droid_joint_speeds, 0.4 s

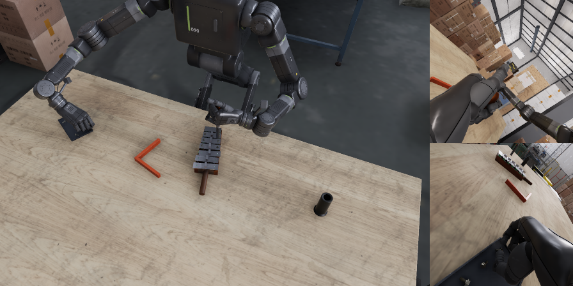R joints 57 45 -57 46 111 -84 -102, 504 -361 9, 0 9 -100, -1 100 9, 4, tips 18 33 106, 18 61 108, 7 44 74, -10 40 66, -21 39 59. L joints -1 31 0 110 130 -64 11, 340 135 235, -40 -89 21, -91 39 -10, 0, tips 68 -94 79, 22 -32 70, 5 -30 61, -11 -28 58, -29 -50 72. Torso joints 282. Base. Camera 1167 517 1083, -58 -25 -77, -40 91 1

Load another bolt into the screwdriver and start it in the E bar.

[-0.01, 0.00, 0.01, 0.00, 0.00, 0.02, 0.00, 0.96, 0.000, 0.000, 0.000, 0.000, 0.000, 0.000, 0.000, 0.000, 0.000, 0.000, 0.000, 0.000, 0.000, 0.000, 0.000, 0.00, 0.00, 0.00, 0.00, 0.00, 0.00, 0.00, 1.00, 0.000, 0.000, 0.000, 0.000, 0.000, 0.000, 0.000, 0.000, 0.000, 0.000, 0.000, 0.000, 0.000, 0.000, 0.000, 0.000, 0.000, 0.000, 0.000]
